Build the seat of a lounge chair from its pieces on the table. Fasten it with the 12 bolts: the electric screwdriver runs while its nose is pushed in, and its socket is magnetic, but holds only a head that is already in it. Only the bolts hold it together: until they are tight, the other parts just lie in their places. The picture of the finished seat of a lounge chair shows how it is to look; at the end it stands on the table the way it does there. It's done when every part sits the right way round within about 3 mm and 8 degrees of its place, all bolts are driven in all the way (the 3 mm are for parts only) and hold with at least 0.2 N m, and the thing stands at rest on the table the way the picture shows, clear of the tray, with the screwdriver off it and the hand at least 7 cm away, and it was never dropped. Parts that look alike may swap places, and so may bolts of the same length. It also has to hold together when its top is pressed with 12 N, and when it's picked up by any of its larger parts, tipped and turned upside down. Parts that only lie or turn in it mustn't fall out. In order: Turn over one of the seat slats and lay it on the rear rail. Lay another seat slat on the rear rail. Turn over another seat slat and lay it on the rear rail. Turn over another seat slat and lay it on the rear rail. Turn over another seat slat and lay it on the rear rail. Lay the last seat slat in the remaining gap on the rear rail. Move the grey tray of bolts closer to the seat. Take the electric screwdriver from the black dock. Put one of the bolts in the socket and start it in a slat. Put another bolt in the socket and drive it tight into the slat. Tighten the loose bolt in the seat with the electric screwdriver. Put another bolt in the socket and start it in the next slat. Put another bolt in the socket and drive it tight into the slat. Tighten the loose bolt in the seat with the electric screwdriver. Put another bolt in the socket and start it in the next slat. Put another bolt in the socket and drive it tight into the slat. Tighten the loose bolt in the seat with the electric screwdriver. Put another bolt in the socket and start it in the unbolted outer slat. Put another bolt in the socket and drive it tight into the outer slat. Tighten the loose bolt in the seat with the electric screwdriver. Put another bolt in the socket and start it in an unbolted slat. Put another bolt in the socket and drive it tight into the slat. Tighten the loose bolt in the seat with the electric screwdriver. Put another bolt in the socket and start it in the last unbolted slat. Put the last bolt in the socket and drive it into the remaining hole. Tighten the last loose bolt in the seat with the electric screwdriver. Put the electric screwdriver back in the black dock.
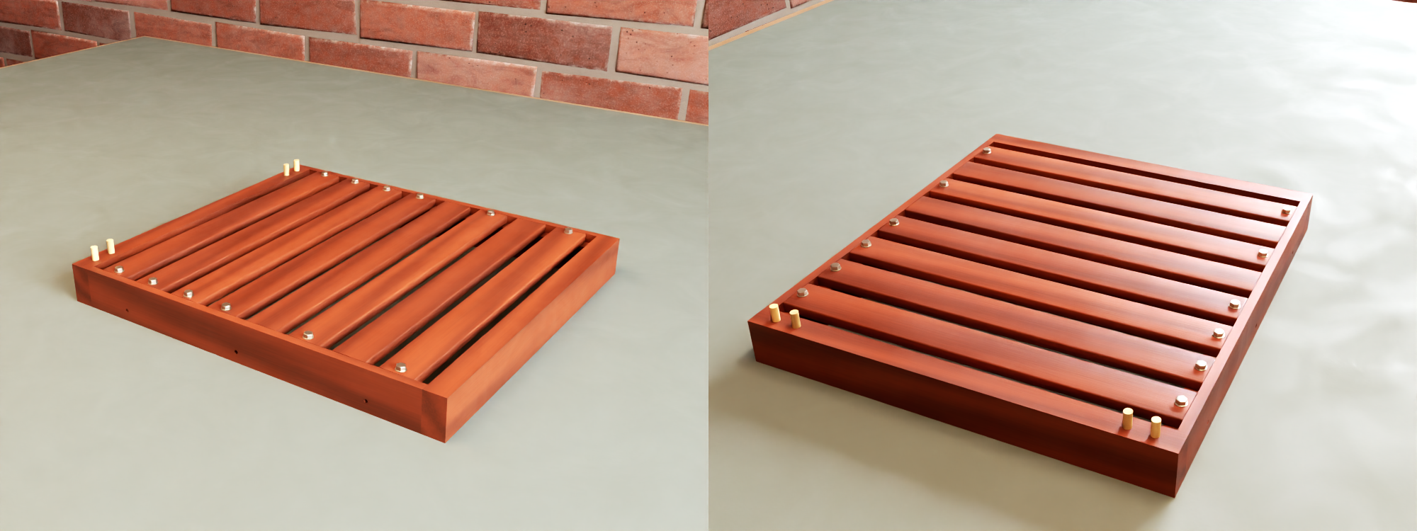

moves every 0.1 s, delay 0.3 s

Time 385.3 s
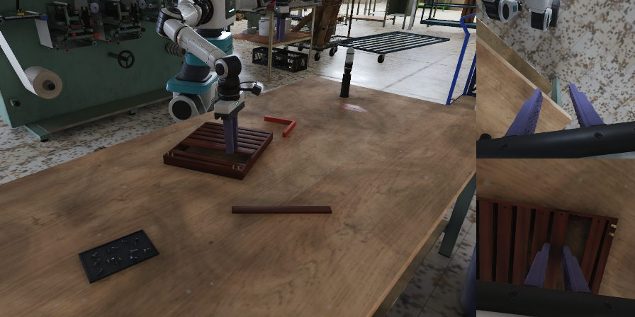C528 R498632507504600499463500407023e448542561 L559589750500600501485499599052e533547816

R498500501
hold
hold
hold
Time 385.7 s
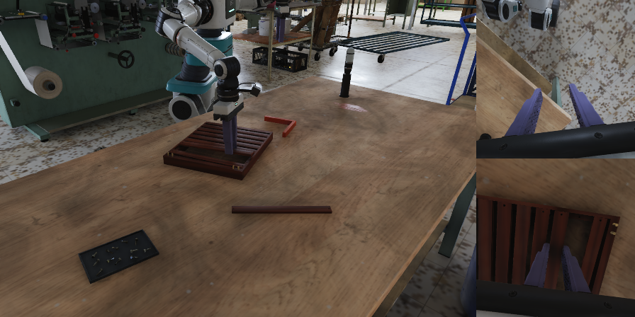C528 R498632508504600499463500407023e447542561 L559589751500600501485499599052e533547816

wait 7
R498500500
R498500500500500501514
R498500500500500501505
hold
hold
hold
hold
hold
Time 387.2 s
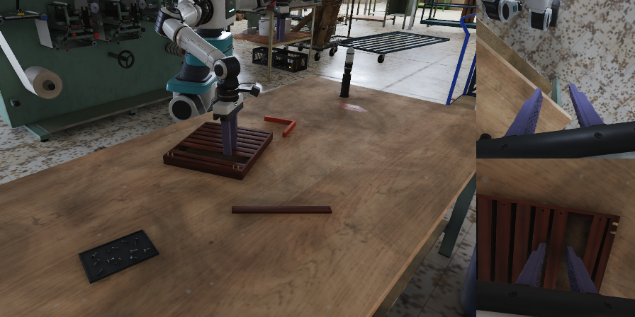C528 R497632508503600499463500407037e447541561 L559589750500600501485499599052e533547816

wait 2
R500498500
R500496500
R502491500
R505486499500500500523
R511479496
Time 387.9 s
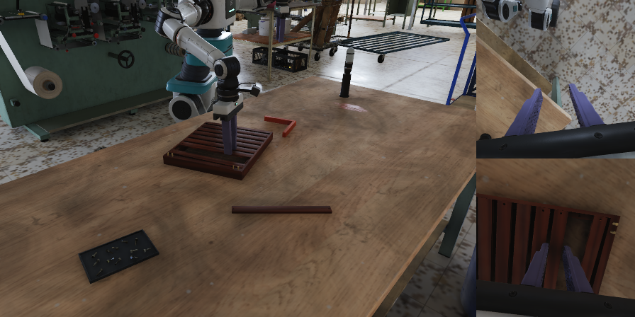C528 R497632508503600499463500407028e447541561 L559589750500600501485499599052e533547816

R517473493
R521469491
R522470491
R518476493
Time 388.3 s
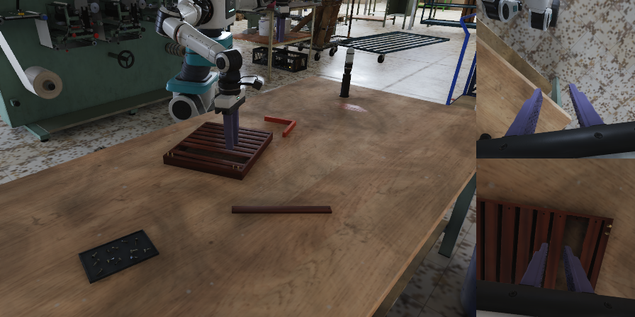C528 R500626507503600499463500407041e448541561 L559589751500600501485499599052e533547816

R512484495
R506491497
hold
R501500500
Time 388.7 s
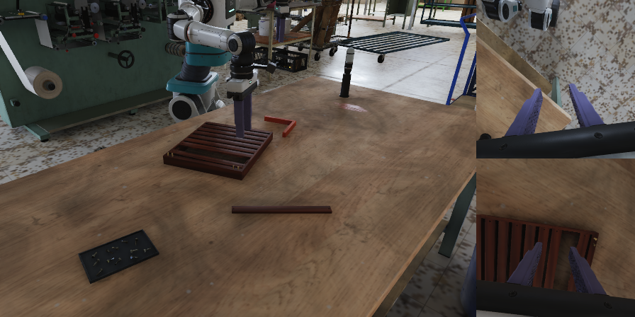C528 R508613503503600499463500407051e457544561 L559589751500600501485499599052e533547816

hold
hold
hold
hold
